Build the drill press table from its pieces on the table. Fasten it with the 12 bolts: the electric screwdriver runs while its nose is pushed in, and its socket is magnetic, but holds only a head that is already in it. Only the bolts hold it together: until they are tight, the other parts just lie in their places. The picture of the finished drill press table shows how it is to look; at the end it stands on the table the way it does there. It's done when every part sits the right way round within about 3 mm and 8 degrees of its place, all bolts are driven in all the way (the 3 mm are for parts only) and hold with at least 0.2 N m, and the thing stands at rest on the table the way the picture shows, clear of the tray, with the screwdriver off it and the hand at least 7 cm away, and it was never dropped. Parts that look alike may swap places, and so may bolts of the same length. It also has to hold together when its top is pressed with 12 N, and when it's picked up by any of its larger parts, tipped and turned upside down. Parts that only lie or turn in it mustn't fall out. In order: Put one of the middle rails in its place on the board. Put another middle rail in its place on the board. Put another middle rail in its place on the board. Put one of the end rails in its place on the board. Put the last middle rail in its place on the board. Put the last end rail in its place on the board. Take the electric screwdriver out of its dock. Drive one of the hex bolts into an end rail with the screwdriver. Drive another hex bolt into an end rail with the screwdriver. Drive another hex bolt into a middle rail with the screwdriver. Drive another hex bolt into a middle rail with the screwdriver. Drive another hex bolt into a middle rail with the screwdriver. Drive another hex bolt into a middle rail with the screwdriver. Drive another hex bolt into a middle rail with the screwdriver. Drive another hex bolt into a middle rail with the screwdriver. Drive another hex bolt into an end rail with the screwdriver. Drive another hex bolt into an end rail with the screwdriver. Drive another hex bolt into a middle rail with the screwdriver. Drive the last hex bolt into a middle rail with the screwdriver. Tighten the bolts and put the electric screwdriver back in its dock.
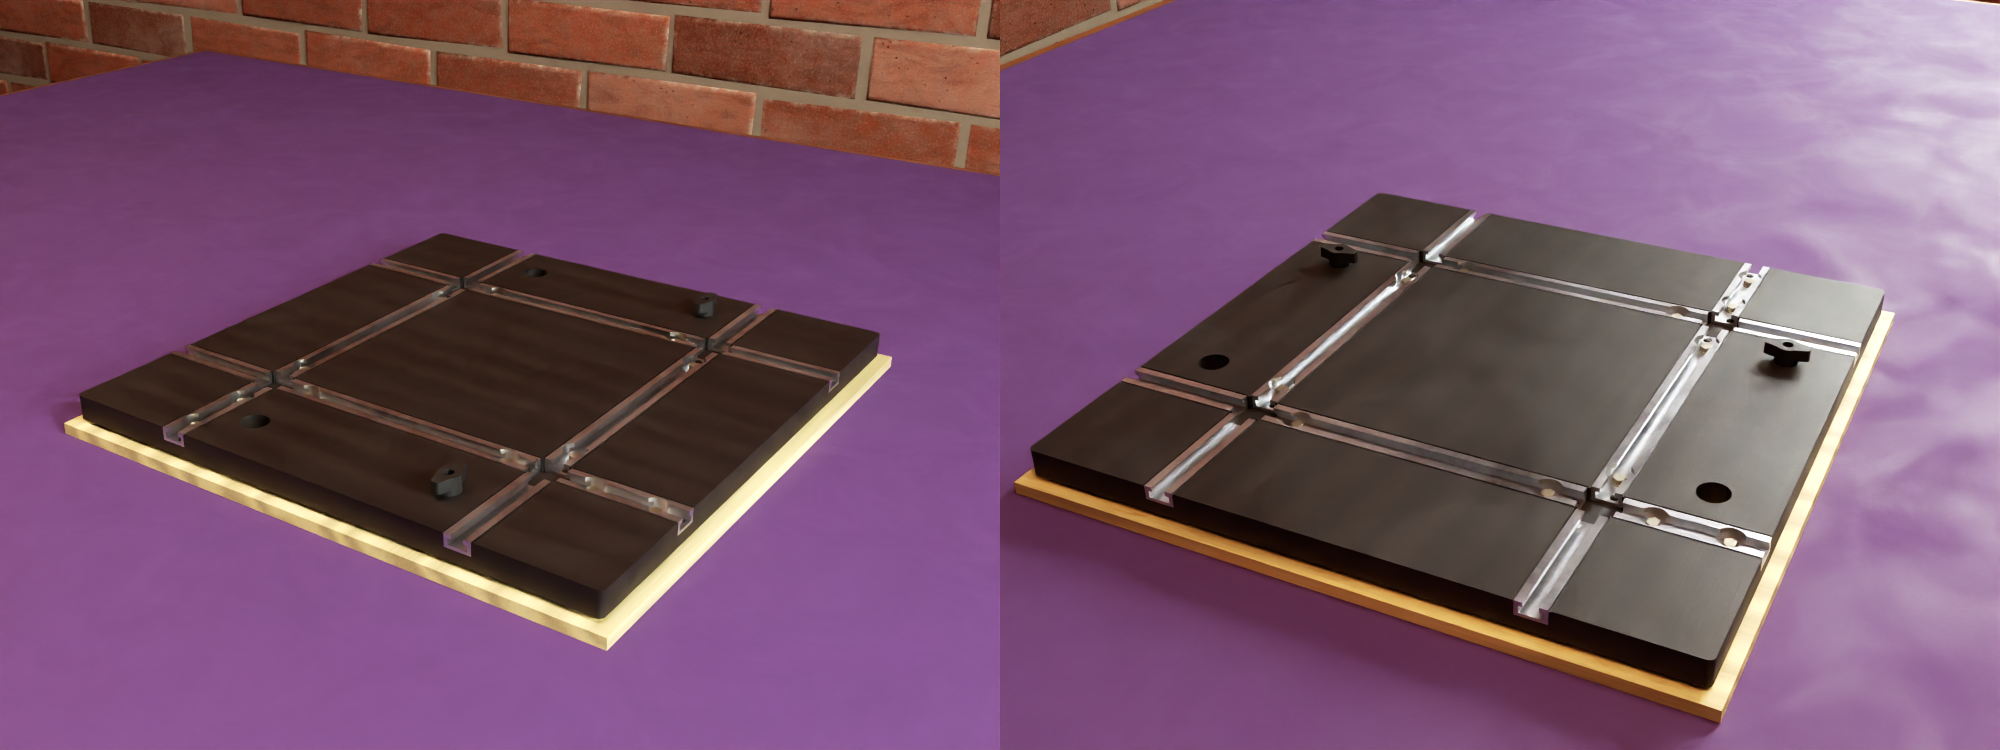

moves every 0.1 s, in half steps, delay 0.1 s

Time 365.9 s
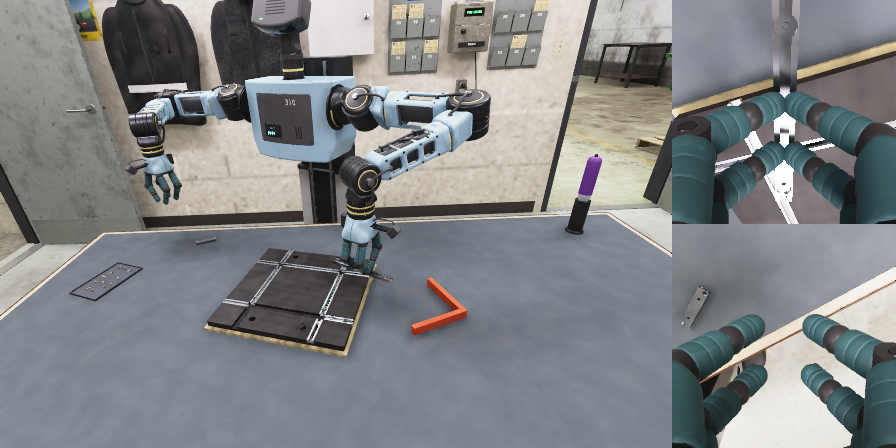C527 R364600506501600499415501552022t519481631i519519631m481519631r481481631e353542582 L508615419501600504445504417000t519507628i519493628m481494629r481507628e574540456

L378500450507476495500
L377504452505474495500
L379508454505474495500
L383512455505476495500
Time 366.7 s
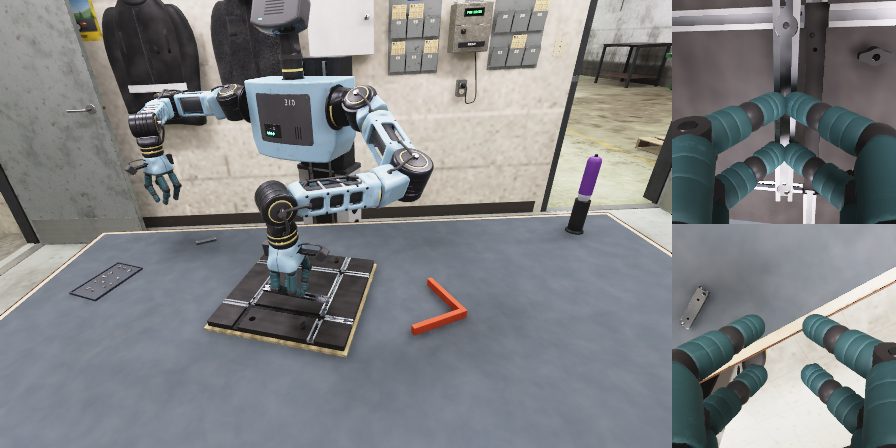C527 R363600506501600499415501552022t519481631i519519631m481519631r481481631e353542582 L471619405504599514469515406000t519507628i519494628m481494628r481507628e537566435

L478532489498494500500
L491526494
L498518498
hold
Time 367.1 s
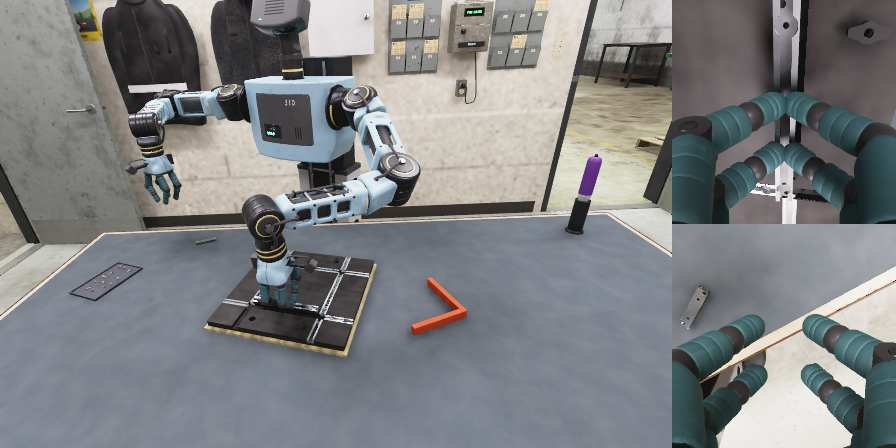C527 R364600507501600499415501552022t519481631i519519631m481519631r481481631e353542582 L467624403505599514473515405000t519507628i519494628m481494628r481507628e530568434

L502504500
hold
hold
hold
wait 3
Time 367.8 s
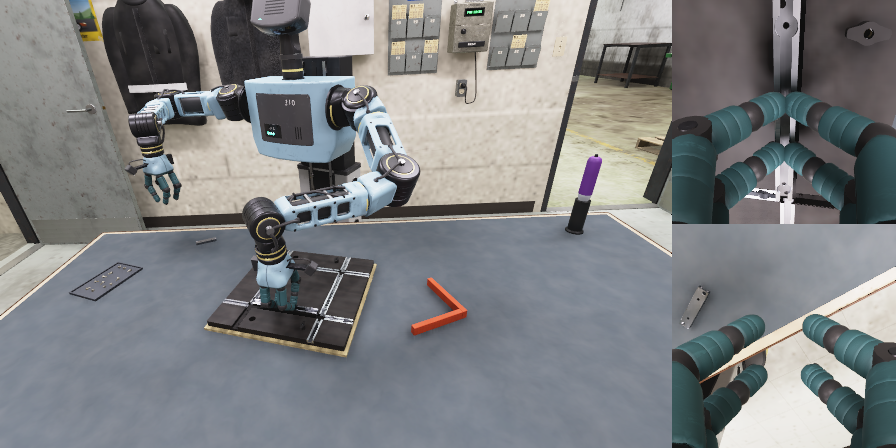C527 R364600506501600499415501552022t519481631i519519631m481519631r481481631e353542582 L467625403504599513473514405000t519507628i519494628m481494628r481507628e530568434

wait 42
L500500498
hold
L500502498
hold
L502506500
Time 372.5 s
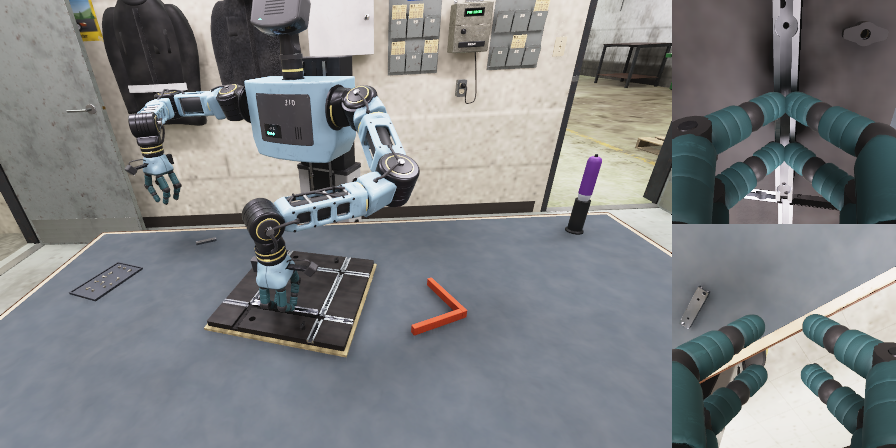C527 R364600506501600499415501552022t519481631i519519631m481519631r481481631e353542582 L467626402504599514473514405000t519507628i519494628m481494628r481507628e530568434

L502506500
hold
L500502500
hold
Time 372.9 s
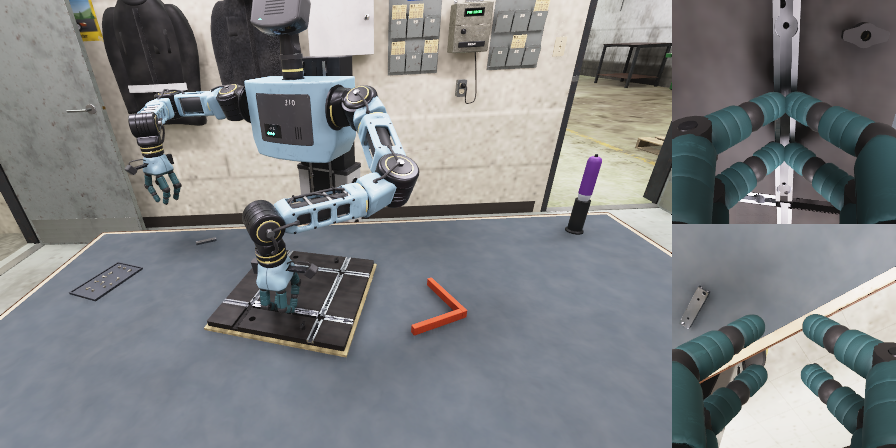C527 R364600506501600499415501552022t519481631i519519631m481519631r481481631e353542582 L467627402504599514473514405000t519507628i519494628m481494628r481507628e530568434

L500500500
L502500502493500503500
L502500502485500505500
L503502505478500508500
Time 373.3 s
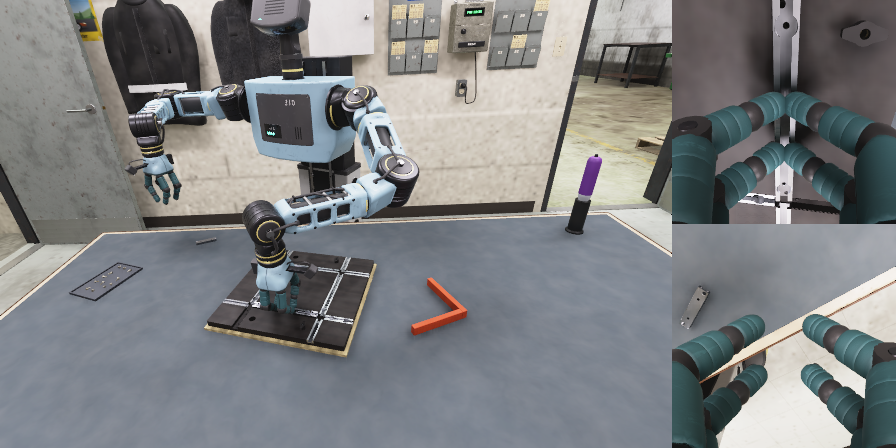C527 R364600507501600499415501552022t519481631i519519631m481519631r481481631e353542582 L466627402504599512473512405000t519507628i519494628m481494628r481507628e530569434

L503502505478500506500
L503502505485500505500
L502504502493500503500
L502504502
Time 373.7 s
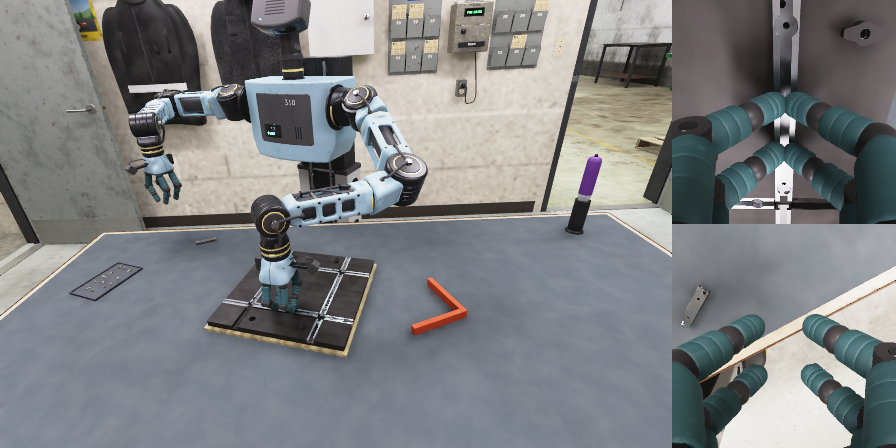C527 R364600507501600499415501552022t519481631i519519631m481519631r481481631e353542582 L467627403501600501473501404000t519507628i519494628m481494628r481507628e535569435

L502504502
hold
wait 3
L502500500
hold
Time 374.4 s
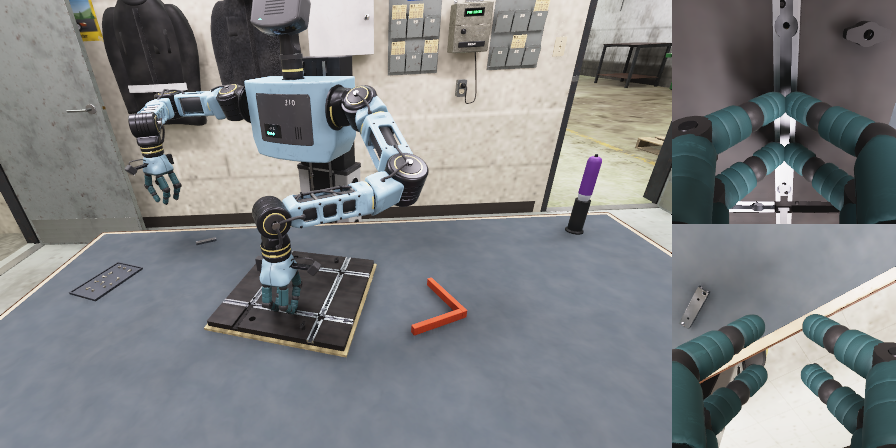C527 R364600507501600499415501552022t519481631i519519631m481519631r481481631e353542582 L467628403500600501472501404000t519507628i519494628m481494628r481507628e535569436

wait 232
R504500501 Li500513493m500514493
R509502498500504500500 Lt500497498i500507496m500507496r500493496
R517508495500510500500 Lt500506502i500495501m500495501r500505501
R532518492500518500500 L502496502t500512503i500487503m500487503r500512503
R545526491500526500500 L502490502t500512503i500487503m500487503r500512503
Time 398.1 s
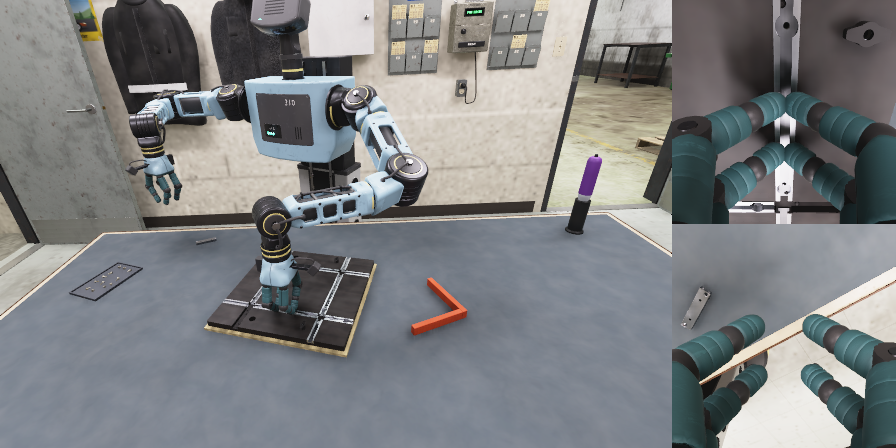C527 R365601506501600499416501554022t519481631i519519631m481519631r481481631e353543581 L467628403500600501472501404000t519508628i519494628m481494628r481507628e535569436

R560536486500534500500 L502482500t500512502m500488502r500510502
R571542482500540500500 L504472503t500507501m500493501
R580548480500542500500 L511460508500494500500t500502500m500497500r500502500
R582552478500544500500 L523450519500486500500t500499500m500499500
